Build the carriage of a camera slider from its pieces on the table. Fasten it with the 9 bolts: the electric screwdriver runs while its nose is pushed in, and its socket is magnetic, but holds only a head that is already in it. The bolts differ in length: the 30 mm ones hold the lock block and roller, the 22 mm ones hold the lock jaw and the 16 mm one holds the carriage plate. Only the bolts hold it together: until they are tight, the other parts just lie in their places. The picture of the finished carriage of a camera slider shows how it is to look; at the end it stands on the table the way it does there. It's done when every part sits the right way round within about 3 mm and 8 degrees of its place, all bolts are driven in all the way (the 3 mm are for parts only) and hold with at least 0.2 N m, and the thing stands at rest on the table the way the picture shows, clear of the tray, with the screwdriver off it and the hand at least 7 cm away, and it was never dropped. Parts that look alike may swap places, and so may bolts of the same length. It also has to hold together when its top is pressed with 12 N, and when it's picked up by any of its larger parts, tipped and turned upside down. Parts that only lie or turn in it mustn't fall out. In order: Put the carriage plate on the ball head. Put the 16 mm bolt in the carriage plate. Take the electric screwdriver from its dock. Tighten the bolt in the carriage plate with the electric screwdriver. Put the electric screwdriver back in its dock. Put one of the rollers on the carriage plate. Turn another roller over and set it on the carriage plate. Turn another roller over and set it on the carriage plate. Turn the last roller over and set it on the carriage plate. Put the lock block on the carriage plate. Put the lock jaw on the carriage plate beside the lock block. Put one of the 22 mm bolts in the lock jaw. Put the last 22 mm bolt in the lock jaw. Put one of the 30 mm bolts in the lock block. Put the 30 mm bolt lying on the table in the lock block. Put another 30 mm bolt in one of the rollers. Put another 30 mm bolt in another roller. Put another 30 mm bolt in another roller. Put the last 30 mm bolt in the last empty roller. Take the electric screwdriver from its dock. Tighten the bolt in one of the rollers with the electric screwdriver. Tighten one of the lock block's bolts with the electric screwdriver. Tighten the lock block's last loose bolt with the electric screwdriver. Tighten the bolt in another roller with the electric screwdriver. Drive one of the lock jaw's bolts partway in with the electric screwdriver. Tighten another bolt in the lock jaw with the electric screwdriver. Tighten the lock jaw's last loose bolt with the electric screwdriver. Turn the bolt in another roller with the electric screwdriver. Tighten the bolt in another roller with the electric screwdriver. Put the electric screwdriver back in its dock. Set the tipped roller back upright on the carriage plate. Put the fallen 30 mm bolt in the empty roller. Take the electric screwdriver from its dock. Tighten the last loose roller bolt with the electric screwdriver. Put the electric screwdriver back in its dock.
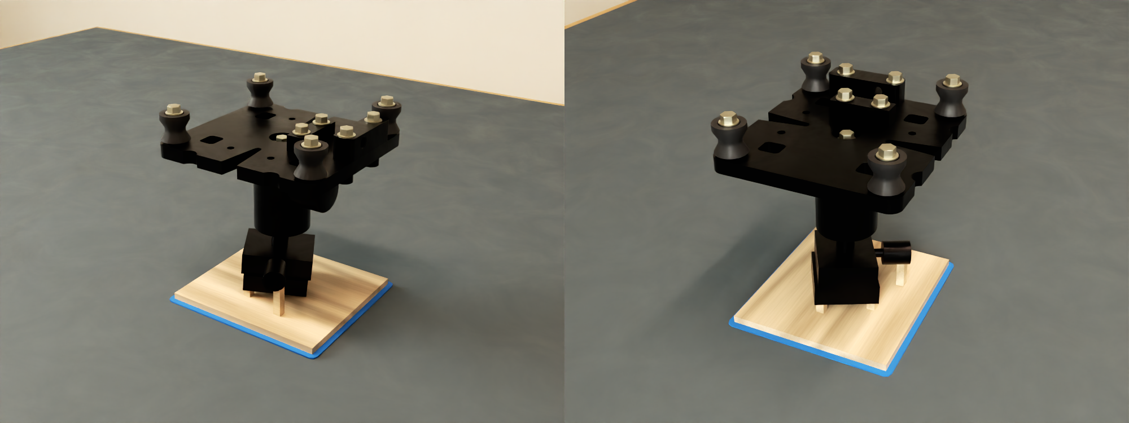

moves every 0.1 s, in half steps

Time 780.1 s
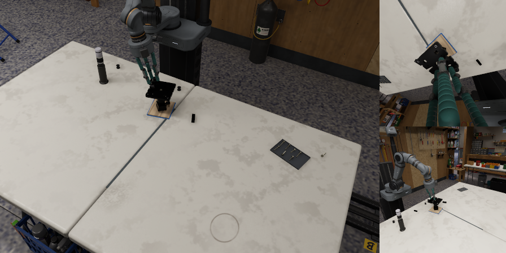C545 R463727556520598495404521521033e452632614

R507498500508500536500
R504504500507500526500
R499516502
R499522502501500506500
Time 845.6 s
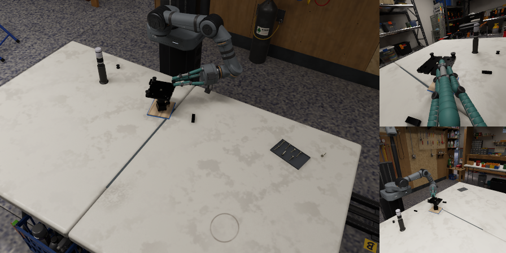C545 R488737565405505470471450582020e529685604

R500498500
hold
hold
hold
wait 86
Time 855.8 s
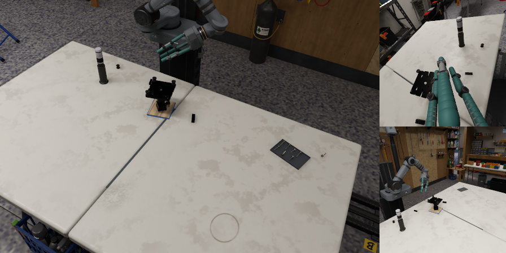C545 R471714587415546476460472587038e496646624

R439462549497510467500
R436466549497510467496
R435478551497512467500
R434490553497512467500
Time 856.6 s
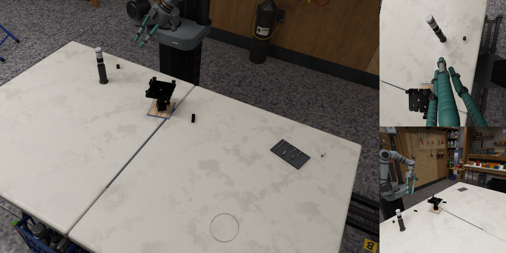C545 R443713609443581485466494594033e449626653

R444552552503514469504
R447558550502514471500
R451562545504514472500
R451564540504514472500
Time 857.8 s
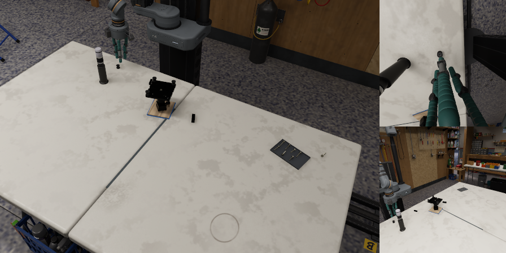C545 R411755636497600500494500600035e427631667

R474544519500506488500
R489536510500502496500
R498522503
hold
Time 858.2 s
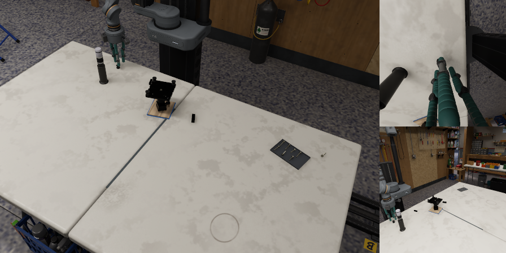C545 R408761638501600501495499600034e421635662

hold
hold
hold
hold
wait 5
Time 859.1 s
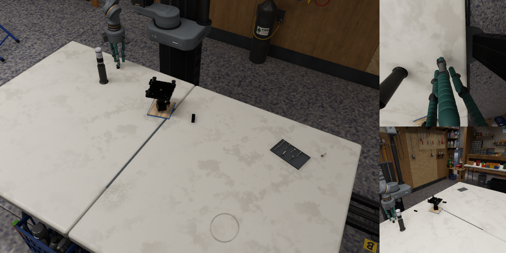C545 R408761638501600500495500600034e421635663

R499510502
R499524502499502502500
R501530503
R501528503
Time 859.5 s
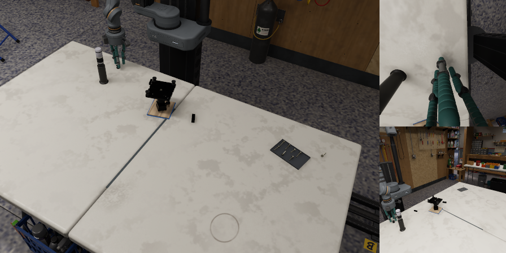C545 R408765638500600500496500600034e420638660

R499518502e496514495
hold
hold
R500500500500500500466
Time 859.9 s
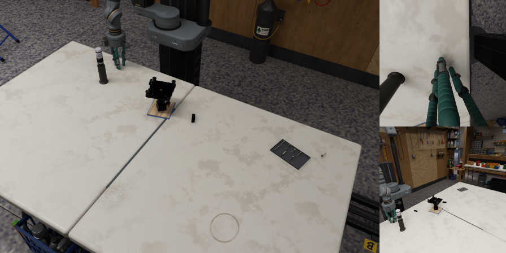C545 R408768639500600500496500600034e419639659

hold
hold
hold
hold
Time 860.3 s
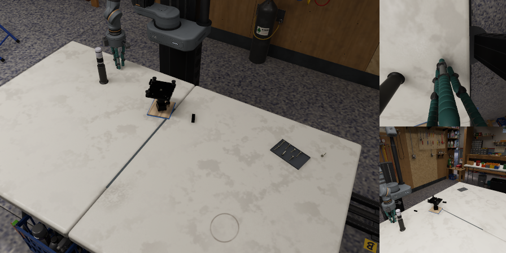C545 R408768639500600500496500600024e419639659

hold
hold
hold
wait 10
R500496500
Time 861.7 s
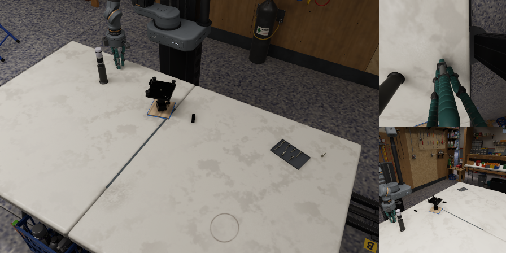C545 R408768639500600500496500600024e419639659

R503480499
R505464496499502497500
R512456481500506488500
R521454463501508479500
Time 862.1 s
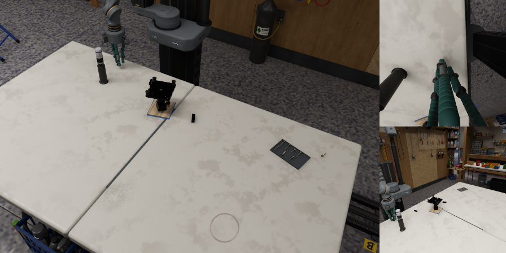C545 R409761637503600500498501600024e421636663

R529452450500512474500
R537450445500514469500
R541446443500516467500
R539446442498516466500
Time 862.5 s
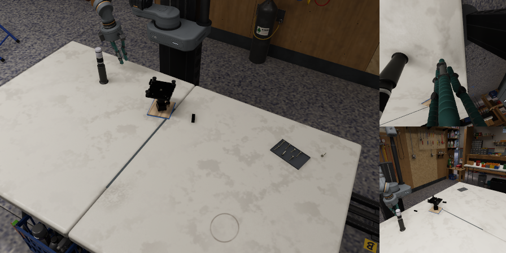C545 R417750626523597499508499600024e419634661

R537446441498516466500
R537446441498514466500
R538448439500514467500
R540450440500516467500
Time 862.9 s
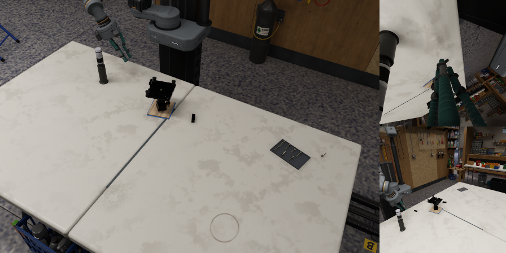C545 R424739614545589494518497598024e415636657

R539456442500516467500
R539462442501514465500
R538468439501512465500
R538472436502512466500
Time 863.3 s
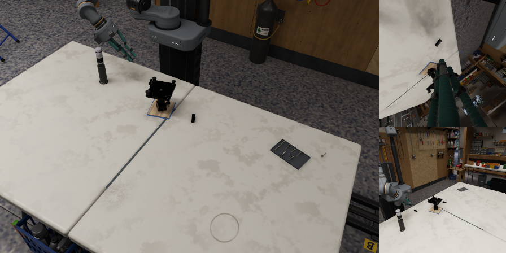C545 R433730602565575490526491596024e411639649

R538478439504512467500
R537484441505512465500
R536488442505512465500e478546453
R536492442505510465500
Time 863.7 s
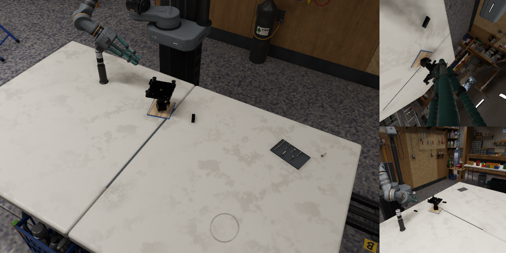C545 R441726589581558487530479593024e406647638

R538498443505508465500
R537504441507508467500
R535508441507508467500
R532506442507508467500
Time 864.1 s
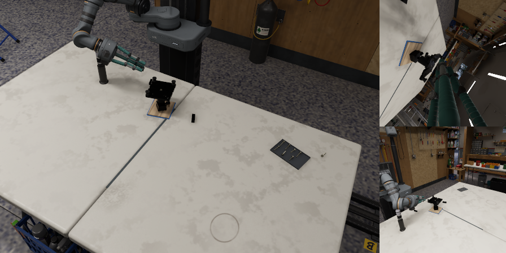C545 R449727576592536485528467590024e403659624

R531506444507510467500
R533508443509508468500
R537510445509508468500
R536512447508508469500
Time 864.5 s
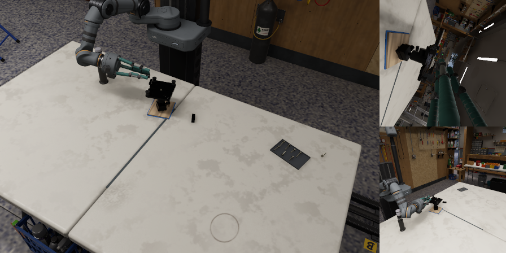C545 R456728564597513482522455586024e402674612

R527518458503508476500
R516524470503506483500
R507528485
R499530497
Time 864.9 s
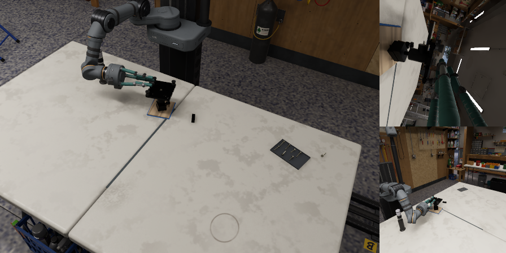C545 R460733557598500479519450584023e404686605

R499520502500500500500
hold
hold
hold
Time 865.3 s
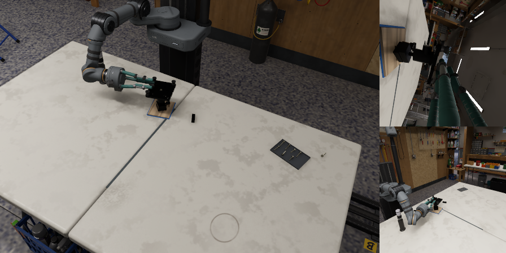C545 R460735557598500478519450584023e403688604

hold
hold
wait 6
R500504500
R500508500
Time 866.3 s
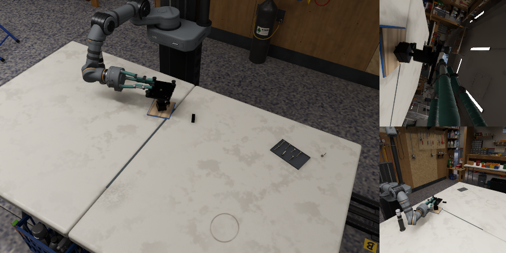C545 R460736557598500479519450584023e403688604

R499510497e501510506
R499508497499502502500
hold
hold
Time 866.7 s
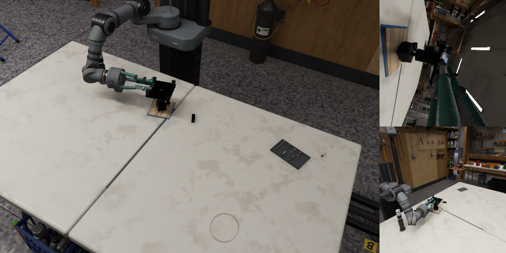C545 R460737557597501478520450584023e403689605

R500500500
hold
hold
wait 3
R500500500500500500514
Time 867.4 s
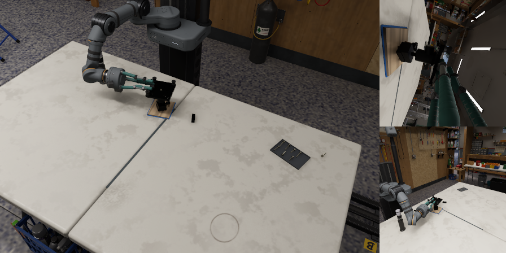C545 R460737557597501478520450584023e403689605

R500500500500498500504
hold
hold
R500498500
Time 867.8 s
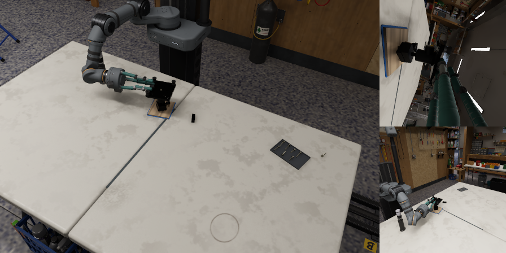C545 R460737557598501479519450585028e403689605

hold
R500500500500500500507
R500500500
R502498501
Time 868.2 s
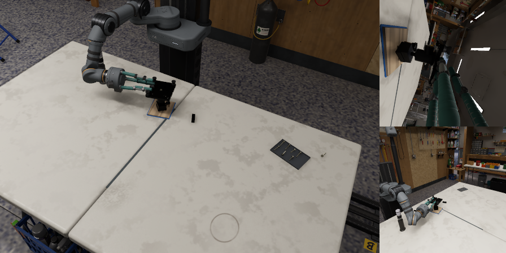C545 R460736557598501479519450585035e403689605

R502498501
hold
hold
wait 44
R489496503
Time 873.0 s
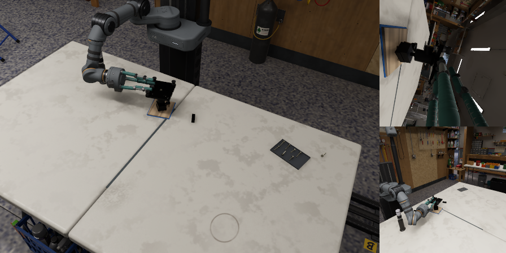C545 R460736557598501479519450585035e404689605

R475492506
R469478509
R472458506
R483436504
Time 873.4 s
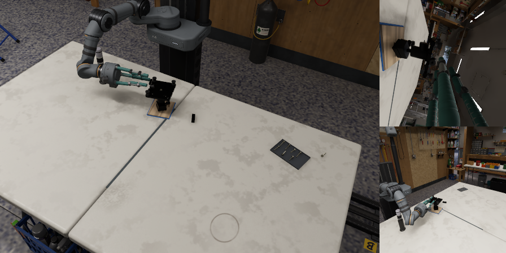C545 R454730559598501478519450584035e401686608

R494422501
R501418503
R499424502
R499440502
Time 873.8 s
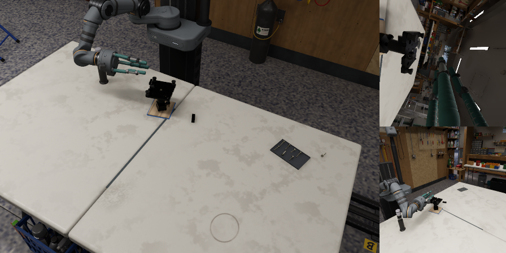C545 R454713559598501478520450584035e402672612

R500456500501500498500
R501474498
hold
hold
